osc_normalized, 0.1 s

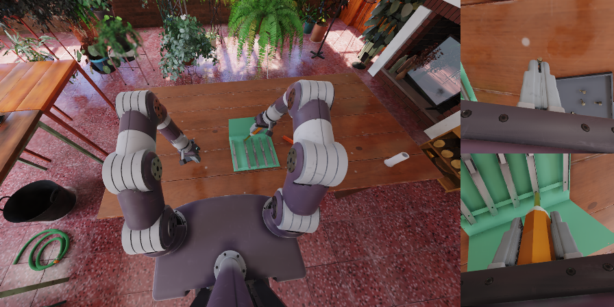R 519 -209 906, 19 33 -92, -3 94 34, 35. L 421 123 821, -7 -29 -96, 25 92 -29, 2. Base. Camera 10 -9 1575, 49 -6 -87, -12 -99 0

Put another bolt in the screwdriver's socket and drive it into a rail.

[-0.013, 0.013, 0.028, 0.007, 0.001, 0.000, 0.46, -0.025, -0.013, 0.004, -0.008, 0.066, 0.244, 1.00, 0.000, 0.000, 0.000]
